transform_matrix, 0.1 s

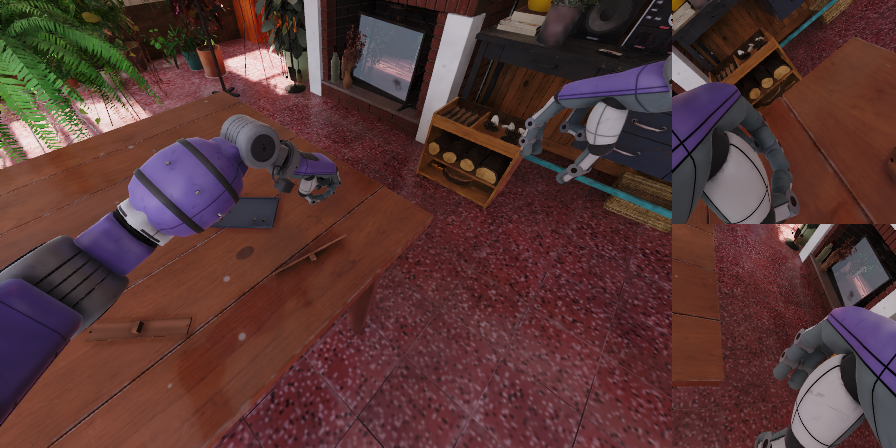R 485 -300 253, 0 0 -100, 98 21 0, 48, tips 15 15 124, 24 78 125, 6 78 125, -10 40 66. L 604 24 61, 5 -6 -100, -61 79 -8, 0, tips 18 -41 105, 19 -54 107, 7 -45 63, -10 -43 56. Base. Head -1 50. Camera 183 -1 478, 64 -1 -77, -1 -100 0
right matrix: -0.208 0.978 0.002 0.485 0.978 0.208 -0.001 -0.300 -0.002 0.001 -1.000 0.253; gripper: 0.048; thumb: 0.015 0.015 0.124; index: 0.024 0.078 0.125; middle: 0.006 0.078 0.125; ring: -0.010 0.040 0.066
left matrix: -0.791 -0.610 0.047 0.604 -0.612 0.789 -0.061 0.024 0.000 -0.077 -0.997 0.061; gripper: 0.000; thumb: 0.018 -0.041 0.105; index: 0.019 -0.054 0.107; middle: 0.007 -0.045 0.063; ring: -0.010 -0.043 0.056
base: 0.000 0.000 0.000
head: -0.010 0.873

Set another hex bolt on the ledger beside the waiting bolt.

right matrix: -0.208 0.978 0.002 0.485 0.978 0.208 -0.001 -0.300 -0.001 0.002 -1.000 0.253; gripper: 0.047; thumb: 0.015 0.016 0.124; ring: -0.010 0.040 0.065
left matrix: -0.800 -0.599 0.040 0.595 -0.601 0.798 -0.053 -0.021 0.000 -0.066 -0.998 0.068; thumb: 0.018 -0.043 0.104; index: 0.020 -0.050 0.105; middle: 0.007 -0.044 0.063
head: -0.012 0.873
